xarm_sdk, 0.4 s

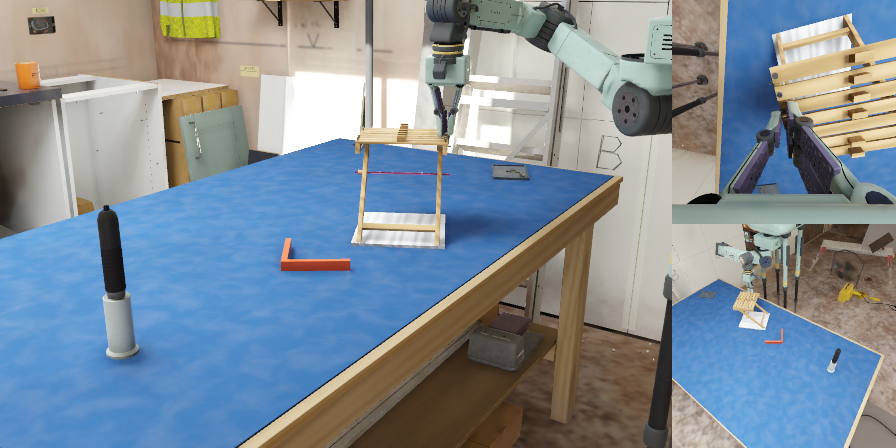R 592 163 227, 0 -3 -100, 97 25 -1, 5. Base. Camera -122 1554 529, 56 -77 -32, -81 -58 -1
arm.set_servo_cartesian([591.6, 162.7, 227.2, -179.5, 1.5, 104.8])
arm.set_gripper_position(37)
base.move(0.0, 0.0, 0.0)

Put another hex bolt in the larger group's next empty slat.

arm.set_servo_cartesian([587.7, 163.3, 225.7, -179.5, 1.3, 76.1])
arm.set_gripper_position(0)
base.move(0.1, 0.2, 0.0)
